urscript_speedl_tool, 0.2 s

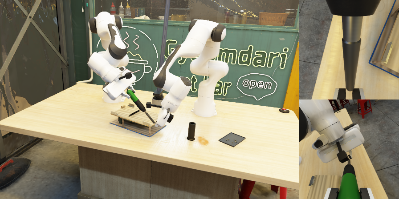R -85 434 1265, 76 62 -21, -48 31 -82, 30. L 61 591 1245, -47 88 6, 13 0 99, 9. Camera 717, 1 34 94, 100 -3 0

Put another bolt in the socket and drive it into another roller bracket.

speedl(in_tool([0.000, 0.000, 0.002, 0.00, 0.00, 0.00]), a=5) # right
rq_move(255) # right
speedl(in_tool([-0.002, -0.001, -0.006, 0.00, 0.00, 0.00]), a=5) # left
rq_move(224) # left
